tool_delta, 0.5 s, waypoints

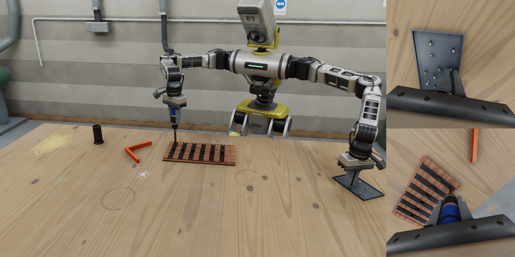R -80 487 1197, 0 100 1, -70 0 72, 32. L 582 607 881, -1 100 5, -99 0 -17, 7. Base. Camera 623, 0 40 91, 100 -1 0

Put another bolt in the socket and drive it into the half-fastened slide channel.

R499501500500500500490 L500499502500499500499 B500500500
